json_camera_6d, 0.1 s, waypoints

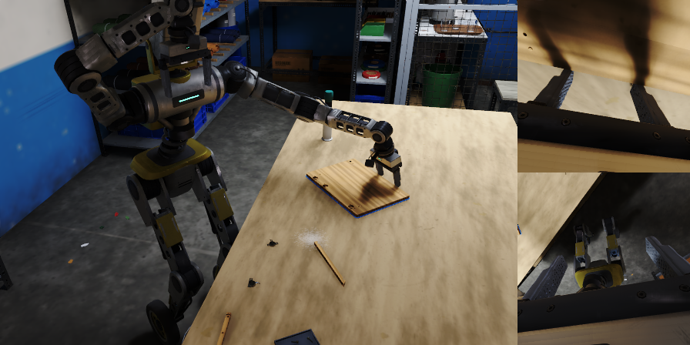R -183 -223 1168, 3 86 51, -76 35 -54, 110. L 475 21 1640, 29 76 59, -45 -43 78, 80. Base. Camera 888, -4 -86 -51
{"right": {"position": [-0.183, -0.223, 1.168], "rotation": [0.647, 0.371, -0.666, -0.762, 0.351, -0.544], "gripper": 0.110}, "left": {"position": [0.475, 0.021, 1.640], "rotation": [-0.842, 0.494, -0.218, -0.454, -0.430, 0.780], "gripper": 0.080}, "base": [0.000, 0.000, 0.000]}

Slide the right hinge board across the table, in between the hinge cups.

{"right": {"position": [-0.184, -0.223, 1.168], "rotation": [0.647, 0.370, -0.667, -0.762, 0.352, -0.544], "gripper": 0.110}, "left": {"position": [0.443, 0.026, 1.647], "rotation": [-0.845, 0.482, -0.234, -0.464, -0.440, 0.769], "gripper": 0.080}, "base": [0.000, 0.000, -0.001]}
